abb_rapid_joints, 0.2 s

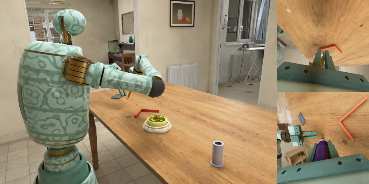R joints 83 24 -68 104 -119 83 38, 479 48 191, 1 62 -79, 23 -77 -60, 32. L joints 77 61 -76 109 126 -68 141, 472 174 109, 0 -65 -76, 100 -6 5, 13. Torso joints 246. Base. Camera -106 -1048 486, 48 84 -26, 86 -50 -4
T_ROB_R: MoveAbsJ [82.6,23.6,-68.2,104.2,-118.8,83.3,37.8], vmax, fine, tool0;
T_ROB_R: g_MoveTo 32.2;
T_ROB_L: MoveAbsJ [77.0,60.8,-76.4,109.1,126.1,-68.2,141.0], vmax, fine, tool0;
T_ROB_L: g_MoveTo 12.6;
Set_torso [245.8];
Set_base [0.0,0.0,0.0];

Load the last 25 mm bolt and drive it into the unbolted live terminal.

T_ROB_R: MoveAbsJ [87.2,27.5,-69.6,105.7,-117.0,89.3,35.5], vmax, fine, tool0;
T_ROB_R: g_MoveTo 22.3;
T_ROB_L: MoveAbsJ [82.8,63.2,-78.5,114.7,121.8,-79.3,143.5], vmax, fine, tool0;
Set_base [0.0,-0.1,0.0];
